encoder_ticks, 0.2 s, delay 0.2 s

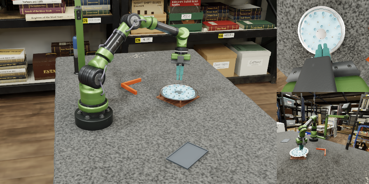R joints -40 48 -24 69 -21 91 103, 458 188 858, -9 -24 -97, -94 35 0, 6. Camera -90 -1337 1534, 19 88 -43, 98 -21 1
1592,2591,1780,2833,1813,3084,3223,6

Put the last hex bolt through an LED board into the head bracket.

1628,2750,1754,2614,1750,3284,3229,3
